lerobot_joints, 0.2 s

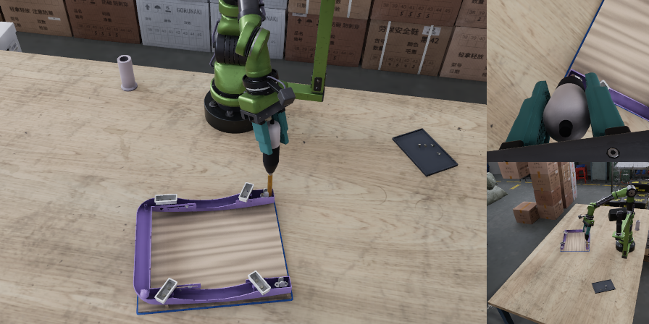R joints -1 -6 16 123 1 57 120, 314 145 205, 20 25 -95, 80 -60 1, 37. Camera 1114 230 961, -69 -13 -71, -18 98 0
{"j1.pos": -1.4, "j2.pos": -6.0, "j3.pos": 16.2, "j4.pos": 122.7, "j5.pos": 0.7, "j6.pos": 56.7, "j7.pos": 120.5, "grip.pos": 39}

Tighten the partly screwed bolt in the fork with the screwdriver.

{"j1.pos": -1.3, "j2.pos": -6.9, "j3.pos": 16.0, "j4.pos": 121.7, "j5.pos": -0.1, "j6.pos": 58.9, "j7.pos": 119.9, "grip.pos": 0}
